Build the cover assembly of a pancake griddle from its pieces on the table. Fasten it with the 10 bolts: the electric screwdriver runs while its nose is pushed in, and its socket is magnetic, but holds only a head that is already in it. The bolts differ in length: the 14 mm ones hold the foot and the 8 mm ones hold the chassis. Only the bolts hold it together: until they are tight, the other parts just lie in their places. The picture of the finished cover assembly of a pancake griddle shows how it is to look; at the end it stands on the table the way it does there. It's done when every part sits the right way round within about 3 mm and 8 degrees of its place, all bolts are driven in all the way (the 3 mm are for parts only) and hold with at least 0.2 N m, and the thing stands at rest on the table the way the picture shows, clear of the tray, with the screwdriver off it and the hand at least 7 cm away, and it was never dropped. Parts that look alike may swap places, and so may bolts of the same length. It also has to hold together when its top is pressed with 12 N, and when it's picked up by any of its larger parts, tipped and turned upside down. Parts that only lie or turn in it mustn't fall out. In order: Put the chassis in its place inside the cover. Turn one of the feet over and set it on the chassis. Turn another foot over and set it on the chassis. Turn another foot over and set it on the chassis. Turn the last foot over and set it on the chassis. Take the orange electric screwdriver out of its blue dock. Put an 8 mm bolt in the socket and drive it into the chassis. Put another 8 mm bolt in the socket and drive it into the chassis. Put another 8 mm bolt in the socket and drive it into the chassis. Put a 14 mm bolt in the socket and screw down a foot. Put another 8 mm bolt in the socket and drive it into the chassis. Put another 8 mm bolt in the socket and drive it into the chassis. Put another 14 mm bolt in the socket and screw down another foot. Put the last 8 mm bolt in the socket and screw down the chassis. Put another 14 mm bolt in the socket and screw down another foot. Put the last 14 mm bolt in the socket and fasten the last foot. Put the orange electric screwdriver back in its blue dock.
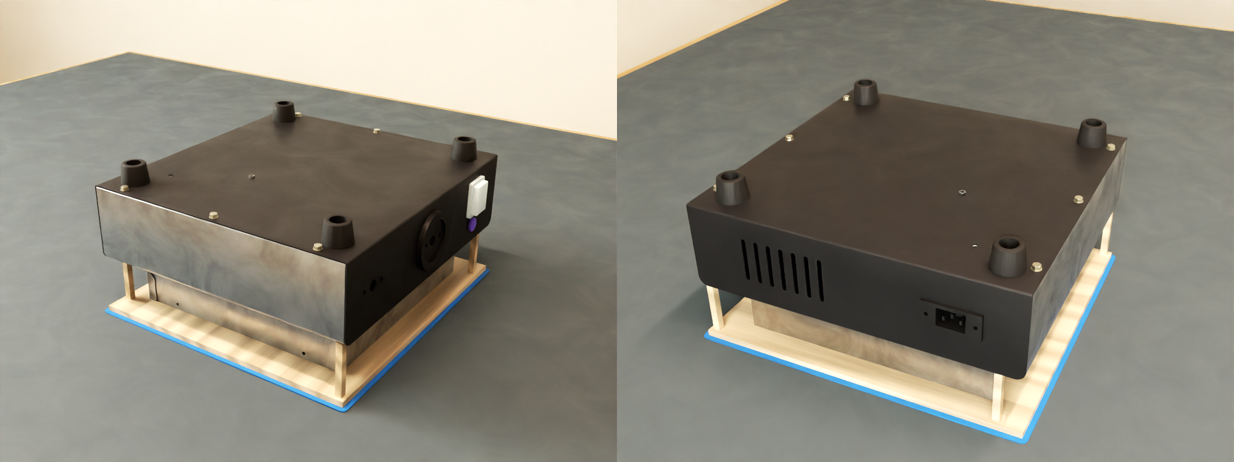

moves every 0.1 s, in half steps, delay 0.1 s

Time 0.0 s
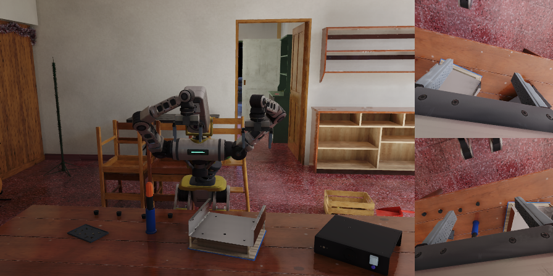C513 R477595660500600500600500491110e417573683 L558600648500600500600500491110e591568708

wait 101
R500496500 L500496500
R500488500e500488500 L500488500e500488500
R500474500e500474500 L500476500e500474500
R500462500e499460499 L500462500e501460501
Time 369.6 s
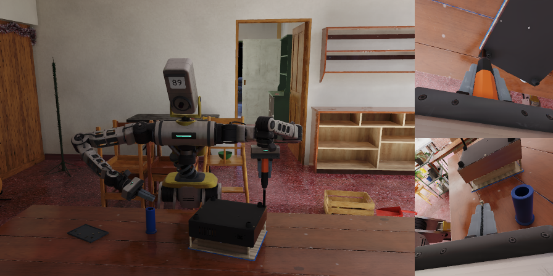C513 R444648613591532475468518407002e345599670 L558616588501600499400501507027e599582644

R581488513466496466500
R557494509475498474500
R531498506485500484500
R514500503
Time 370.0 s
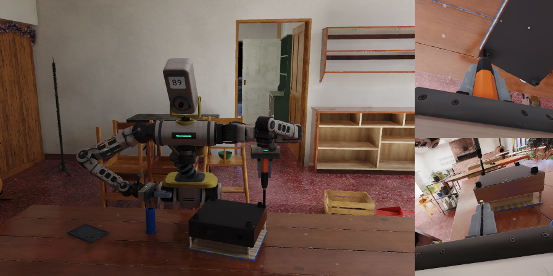C513 R461646616596503474474503404002e351618668 L558616588501600499400501507027e599582644

R504500501
hold
hold
hold
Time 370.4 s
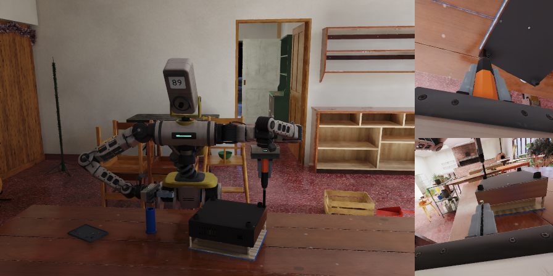C513 R462645616596500474474501404002e353621668 L558616588501600499400501507027e599582644

hold
hold
hold
hold
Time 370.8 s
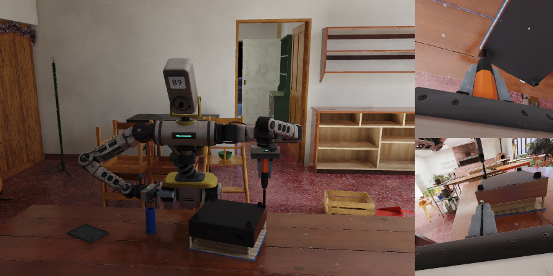C513 R462645616597500474474500403002e353621668 L558616588501600499400501505027e599582644

hold
L500504500e500494503
L500500500
L500498500
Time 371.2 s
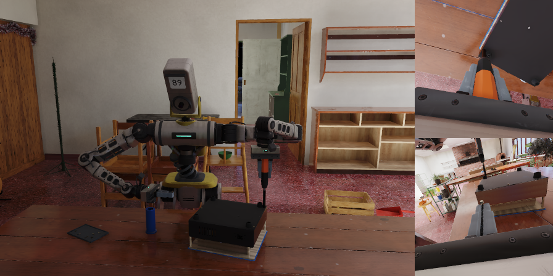C513 R462645616597500474474500403002e353621668 L558616588501600499400501507027e599582644

hold
hold
L499508501
L500512500
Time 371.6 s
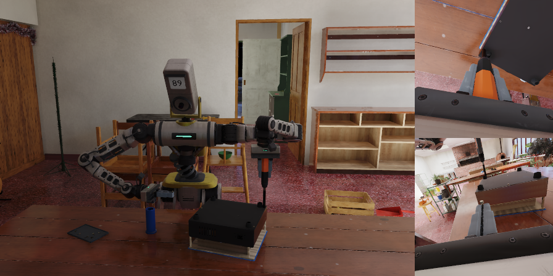C513 R462645616597500474474500403002e352621668 L558616588501600499400501507027e598581644

L500514500
hold
L500510500
hold
